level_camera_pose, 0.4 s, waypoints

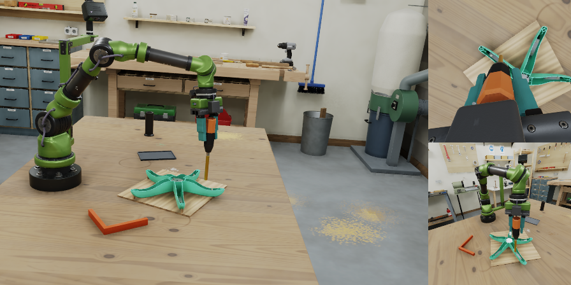R 9 404 1347, 11 99 -13, -76 0 -65, 36. Camera 626, 2 30 95, 100 -7 0
R502601587511599487424500435036

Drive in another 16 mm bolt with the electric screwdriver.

R508606591509599486416500446026
